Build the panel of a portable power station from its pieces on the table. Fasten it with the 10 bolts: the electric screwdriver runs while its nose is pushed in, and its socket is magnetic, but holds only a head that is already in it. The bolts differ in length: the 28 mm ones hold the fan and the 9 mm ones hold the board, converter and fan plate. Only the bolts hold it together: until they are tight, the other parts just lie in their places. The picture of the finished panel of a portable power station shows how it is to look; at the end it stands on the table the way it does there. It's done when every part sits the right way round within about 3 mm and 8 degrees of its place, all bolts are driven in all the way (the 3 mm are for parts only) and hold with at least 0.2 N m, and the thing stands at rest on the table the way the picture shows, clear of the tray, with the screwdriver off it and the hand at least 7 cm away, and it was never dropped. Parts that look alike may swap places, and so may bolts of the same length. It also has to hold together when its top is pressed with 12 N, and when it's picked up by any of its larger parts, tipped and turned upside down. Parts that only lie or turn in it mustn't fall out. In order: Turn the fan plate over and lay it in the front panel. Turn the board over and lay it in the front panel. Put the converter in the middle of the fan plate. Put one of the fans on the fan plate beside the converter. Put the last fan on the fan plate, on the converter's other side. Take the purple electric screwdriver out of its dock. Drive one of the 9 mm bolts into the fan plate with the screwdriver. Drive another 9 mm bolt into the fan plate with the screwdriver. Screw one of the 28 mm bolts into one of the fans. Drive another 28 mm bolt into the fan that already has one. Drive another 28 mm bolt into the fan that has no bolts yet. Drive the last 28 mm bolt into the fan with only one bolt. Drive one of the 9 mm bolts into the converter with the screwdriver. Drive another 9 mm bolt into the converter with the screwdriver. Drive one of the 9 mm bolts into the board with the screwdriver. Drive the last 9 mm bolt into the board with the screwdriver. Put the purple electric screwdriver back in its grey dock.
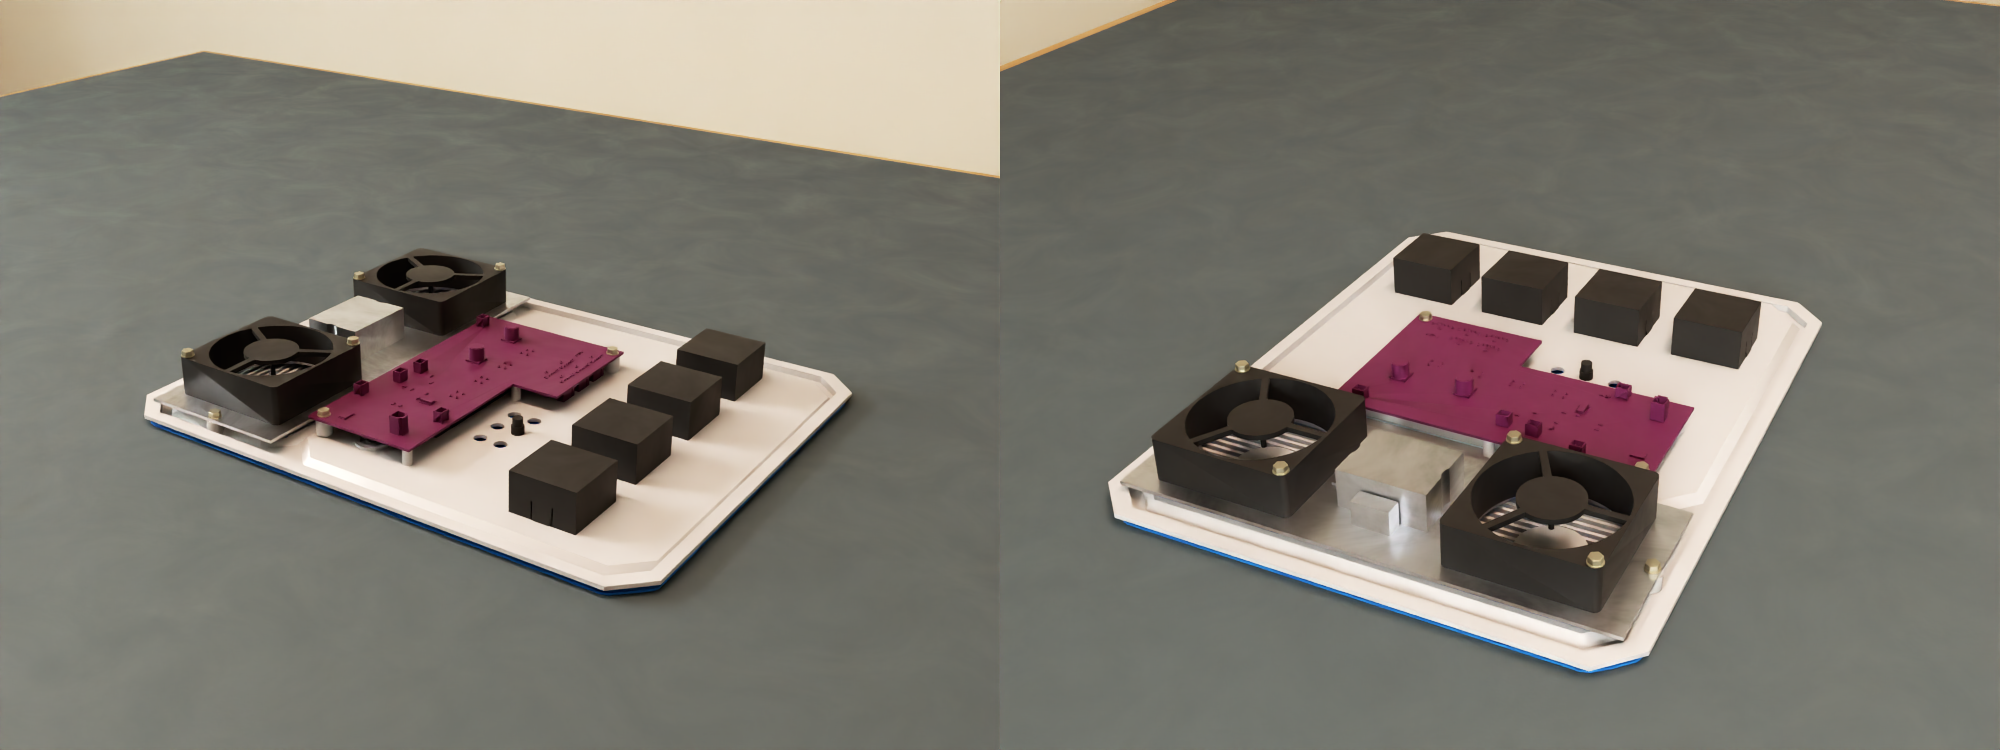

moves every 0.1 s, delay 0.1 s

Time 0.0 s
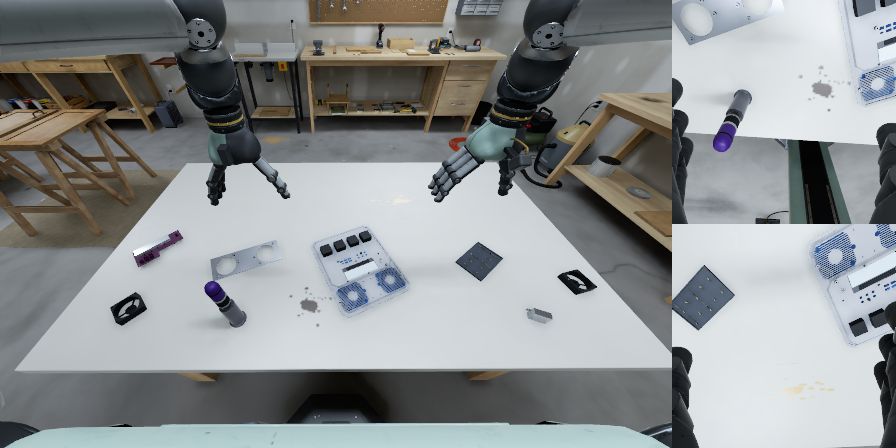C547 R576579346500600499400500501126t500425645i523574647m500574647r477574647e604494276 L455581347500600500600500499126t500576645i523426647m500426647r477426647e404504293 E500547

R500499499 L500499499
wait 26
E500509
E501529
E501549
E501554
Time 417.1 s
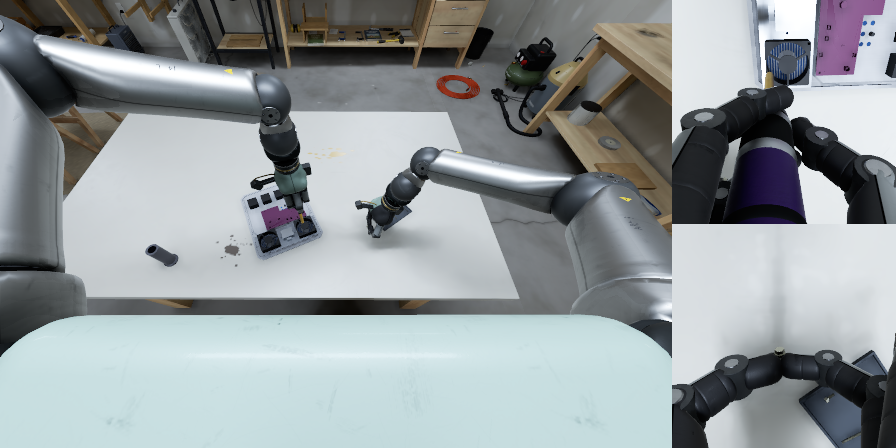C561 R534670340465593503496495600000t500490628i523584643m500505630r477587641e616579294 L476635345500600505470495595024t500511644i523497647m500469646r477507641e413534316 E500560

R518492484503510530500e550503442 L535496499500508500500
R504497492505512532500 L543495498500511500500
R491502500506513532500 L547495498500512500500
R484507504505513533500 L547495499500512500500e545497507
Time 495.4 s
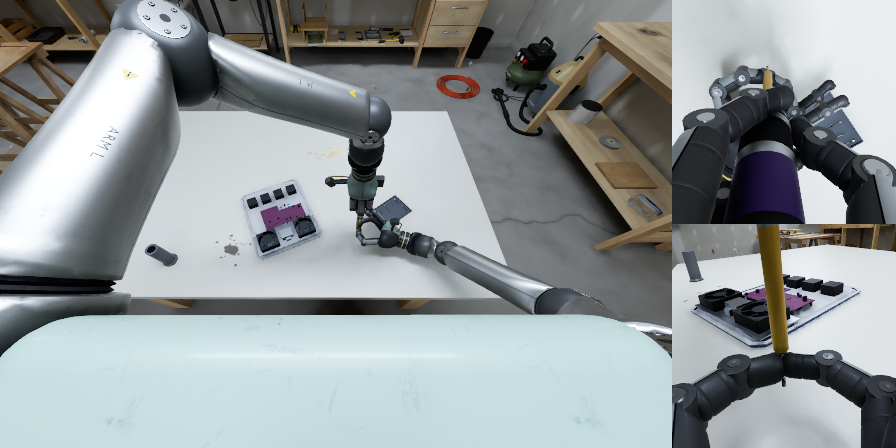C561 R520672342407503535535500594000t500492629i523592638m500505631r477589639e612615260 L521642345505600506514493599024t500510644i523497647m500468646r477509640e454533320 E500560

L499498499500495500500
Rm500496498 L499499499500494500500
Rt500505496i500501499m500495498r500497502 L499499499i500501499
Ri500499500r500495503 L499498499
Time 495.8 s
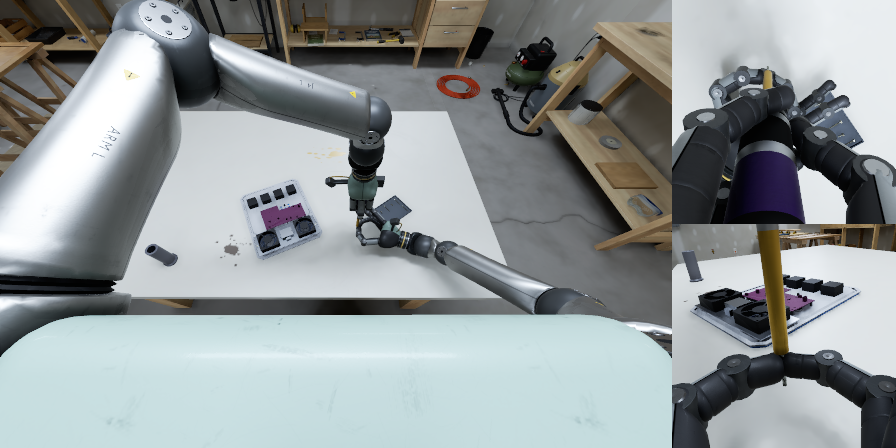C561 R520672342407503535535500594000t500492629i523592638m500505631r477588640e612615260 L521642345505600507509493599024t500510644i523497647m500468646r477509640e454534320 E500560

Ri500499501m500494497r500493504 L499496499
Rr500494503
Ri500501499r500495503 Li500501500m500530490
Rr500496502
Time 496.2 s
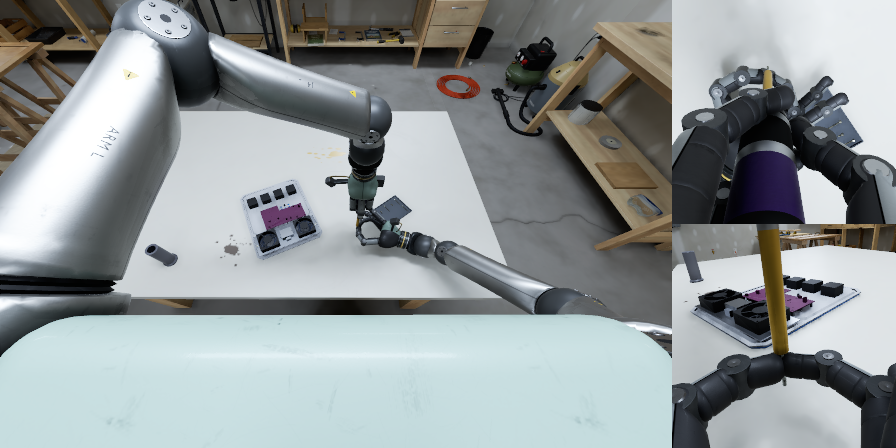C561 R520671342407503535535500594000t500492629i523589640m500505631r477581644e612615260 L521641345505600507509493599024t500510644i523497647m500468646r477509640e454534320 E500560

hold
Ri500502499
hold
Rr500499500
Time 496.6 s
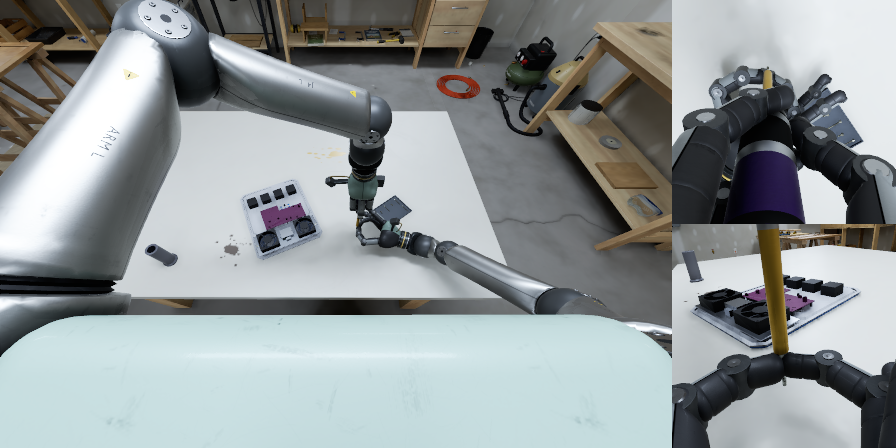C561 R520672342407503535535500594000t500492629i523587642m500505631r477578645e612615260 L521641345505600507509493599024t500510644i523497647m500468646r477509640e454534320 E500560

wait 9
Li500502499
hold
Rt500503498m500497499
Rt500501500m500499500
Rt500499500m500501500
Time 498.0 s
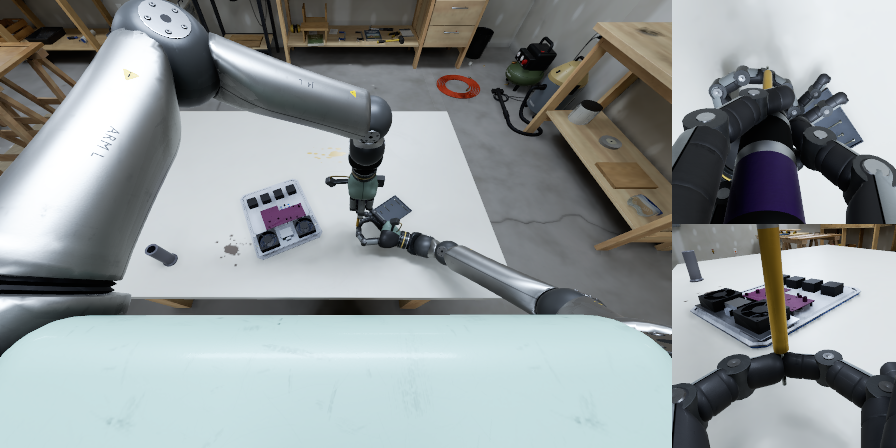C561 R520672342407503535535500594000t500492629i523588640m500505631r477577645e612615260 L521641345505600507509493599024t500510644i523497647m500468646r477509640e454534320 E500560

hold
Rt500498500m500501500
Rt500498500m500502500
Rt500495500m500505500
Rt500495500i500507495m500507500r500512494
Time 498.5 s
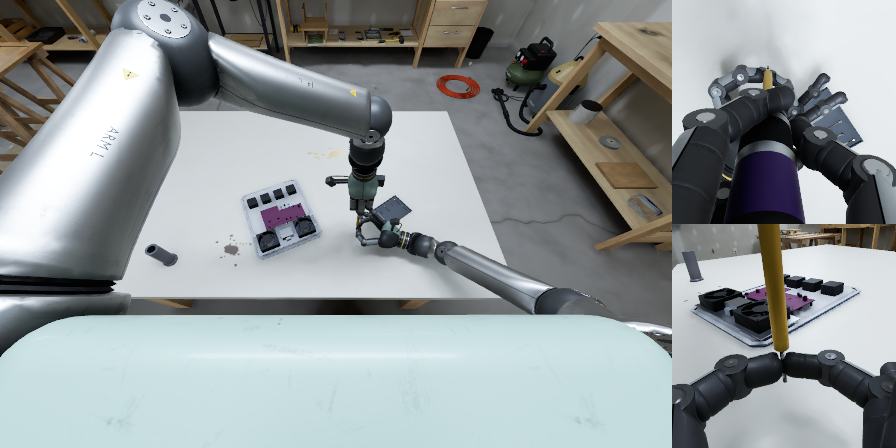C561 R520672342407503535535500594001t500489629i523588640m500508631r477577645e612615260 L521641345505600507509493599024t500510644i523497647m500468646r477509640e454533320 E500560

Ri500506496r500514492 Li500501500
Ri500510492r500517490
Ri500508493r500515490
Ri500506495r500511492 Li500502499
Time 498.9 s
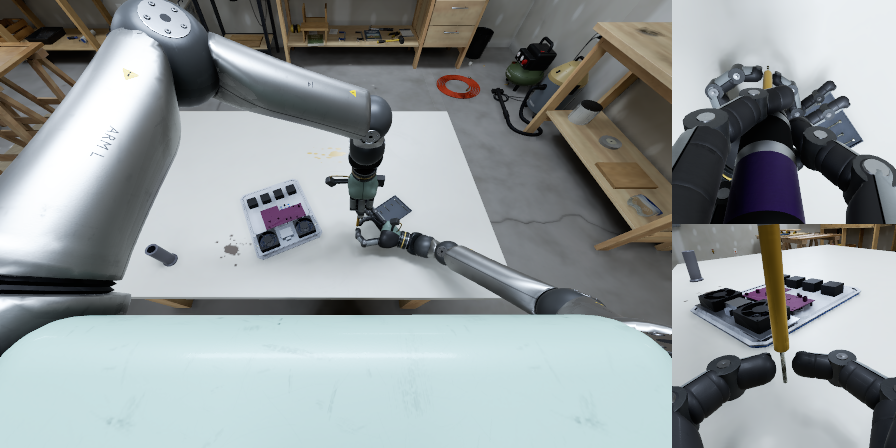C561 R520672342407503535535500594010t500486629i523597634m500513631r477596635e612615260 L521641345505600507509493599024t500510644i523497647m500468646r477509640e454533320 E500560

Ri500505496m500500499r500506495
Ri500503497
Rr500503497 L497497499i500501499
Rr500503497 L494494500
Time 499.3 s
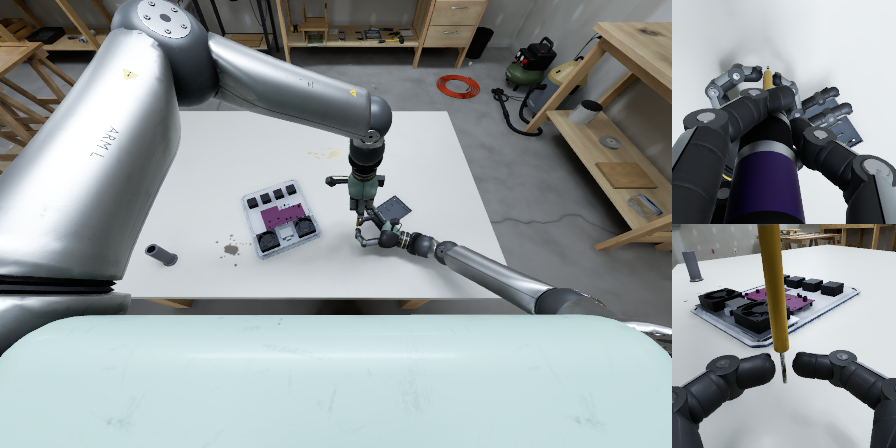C561 R520672342407503535535500594010t500485629i523600631m500513630r477600631e612615260 L520641345505600507509493599024t500510644i523497647m500468646r477509640e454533320 E500560

R501499498500500499500t500501500i500504496 L488491501
R505497497499500495500i500504496r500503497 L478491502
R511495495497500489500 L467494501499499499500i500501500
R518492493495499483500 L458497498e465493499
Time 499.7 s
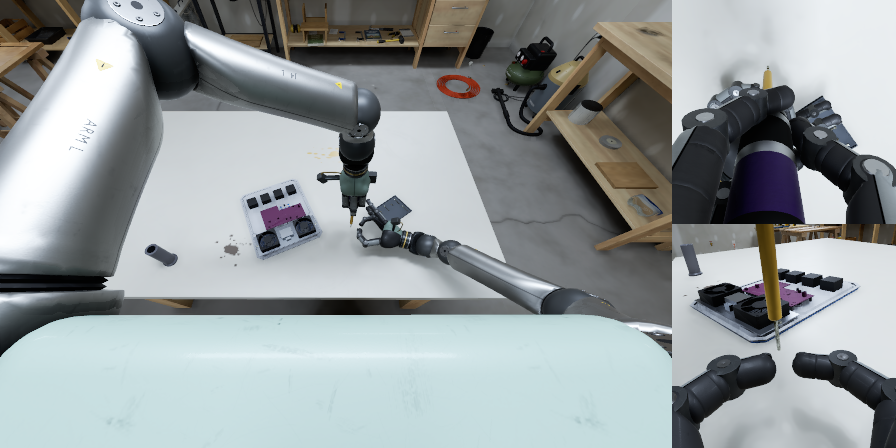C561 R522671341407512535535500593009t500486629i523599632m500513630r477600631e616611259 L512639346505600506508493599024t500510644i523497647m500468646r477509640e445531321 E500560

R521490491495497476500 L452499496500499500500
R521490491496494470500 L451500497
R519491492497491467500i500504496 L451500497500499500500
R517492493497489467500 L450500497500498500500
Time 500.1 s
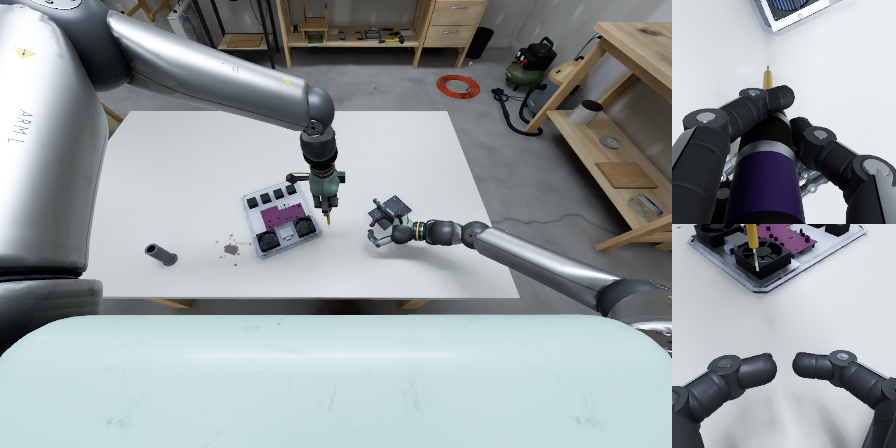C561 R532668338418551527527493596009t500486629i523598633m500513630r477600631e629595262 L491639345505600507507493600024t500510644i523497647m500468646r477509640e426528319 E500560

R516493493497486468500 L451499496e462496489
R515493494498483469500i500504496 L451500496499499501500
R514494497501479472500e486483542 L451500495499499501500
R512495500503475476500 L452499496500499500500
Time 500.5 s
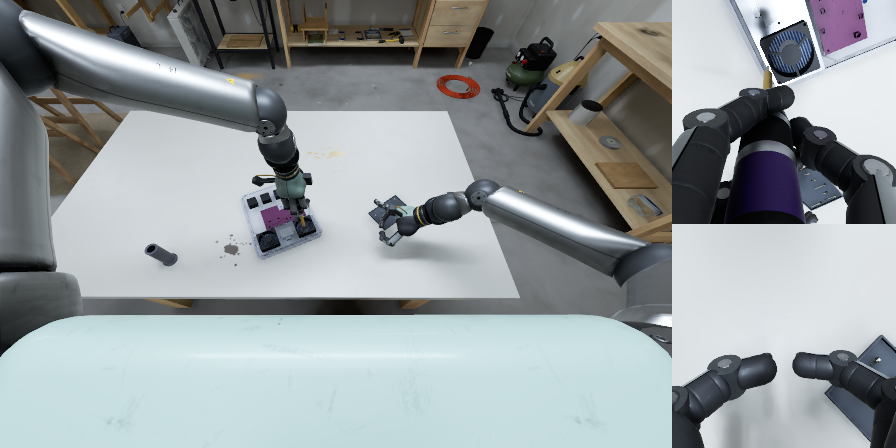C561 R540666335445583509498488599009t500486629i523598633m500513630r477600631e628585275 L470639344504600506505494600024t500510644i523497647m500468646r477509640e409527313 E500560

R510496503506471480500i500504496 L451499496500499500500e457509480
R506498505508468484500 L450500496500499500500
R504500506509466489500i500506494 L450500496e459515476
R502501508511466493500 L452499496500499500500
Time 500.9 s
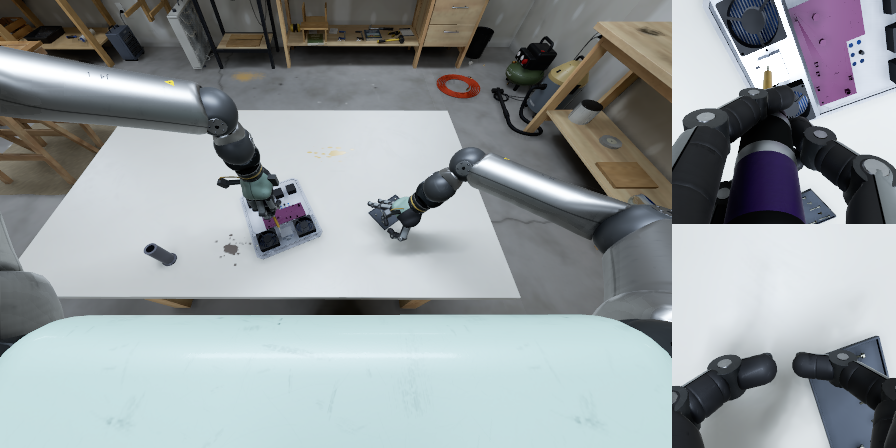C561 R545665337465594499451483585009t500486629i523598633m500513630r477600631e621581288 L448639343505600506504493600024t500510644i523497647m500468646r477509640e390530303 E500560

R501502508512466496500 L457500496500498501500e470511477
R501503508512466497500i500504496 L464500496e476513480
R502503509512466497500 L473502497
R502503509512465497500 L486505499
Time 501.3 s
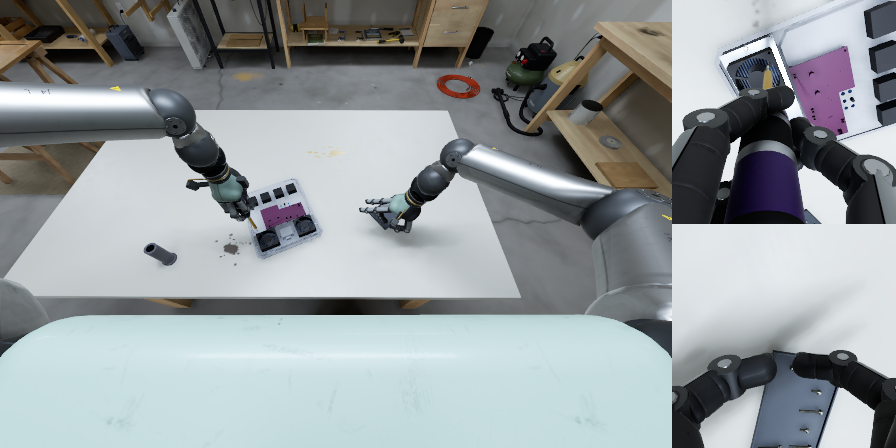C561 R546666341471596499415474545009t500486629i523599633m500513630r477600631e618578292 L432639342504600506502493600024t500510644i523497647m500468646r477509640e379535294 E500560

R502502510511465497500e490491512 L495505500
R502502510510466496500 L500502499
R502501509510465496500i500504496
R502502508510465497500
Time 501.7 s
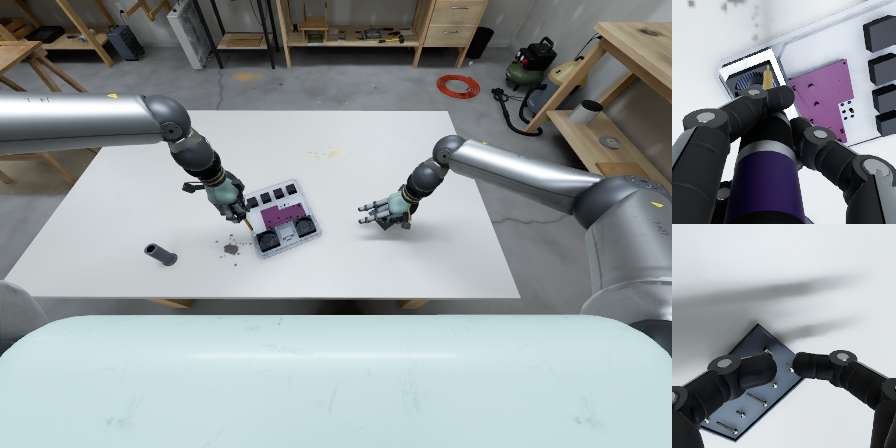C561 R547668346476597500403476491009t500486629i523598633m500513630r477600631e614576297 L431642342504600506502494600024t500510644i523497647m500468646r477509640e378536293 E500560

R502501509510465497500
R502501509509465496500
R502502509509465496500i500504496
R502502509508464496500
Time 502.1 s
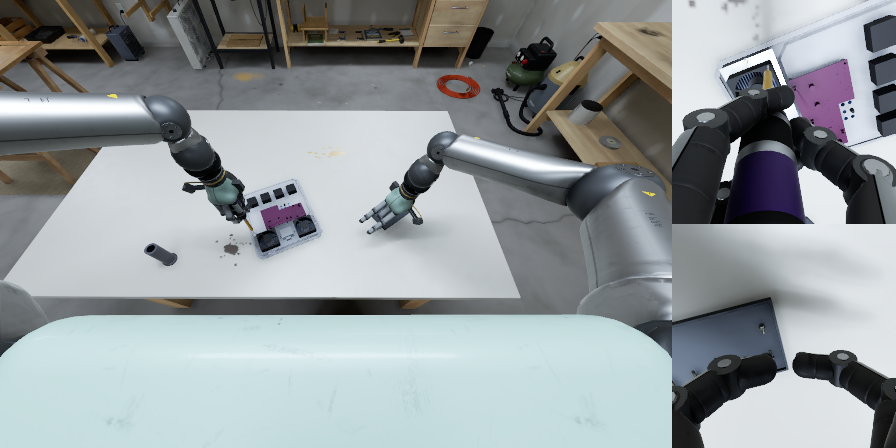C561 R548669351480598502421486440009t500486629i523598633m500513630r477600631e611573300 L431642342504600506502494600024t500510644i523497647m500468646r477509640e378536294 E500560

R503502509508464495500e488490511
R502502510508464495500
R501502509507465496500i500504496
R502502508506464495500
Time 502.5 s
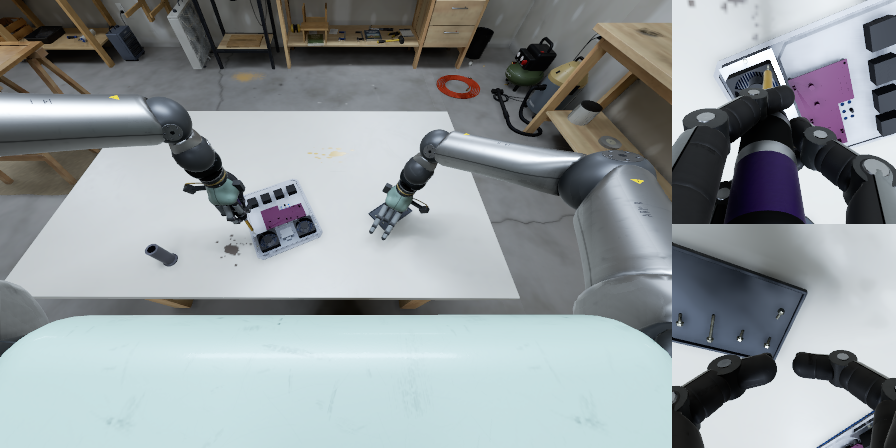C561 R549672355486599503464498407009t500486629i523598633m500513630r477600631e607570304 L431643342504600506502494600024t500510644i523497647m500468646r477509640e379537294 E500560

R502501509506464495500
R502502509506465495500 Li500502499
R502502509505464495500i500504496
R502502508505464495500
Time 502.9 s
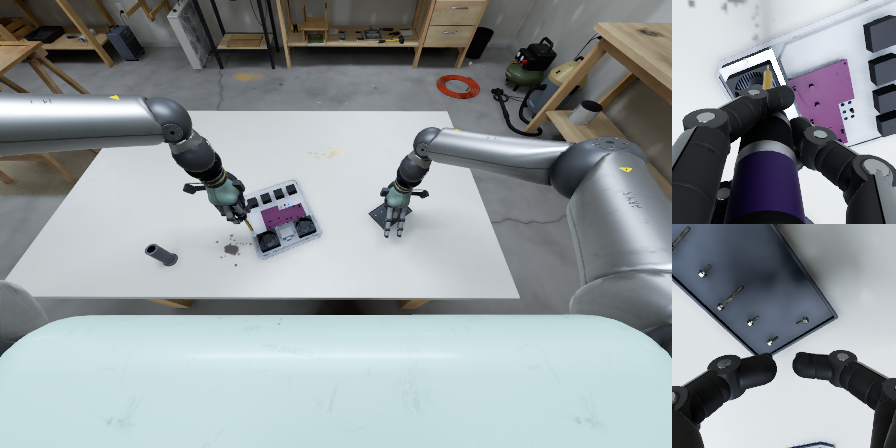C561 R550673359491599505518506402009t500486629i523598634m500513630r477600631e602567308 L431643342504600506502494600024t500510644i523497647m500468646r477509640e379536294 E500560

R502502508505464495500
R503502507504464494500e485490510
R502501508503464494500i500504496
R502501509503464494500
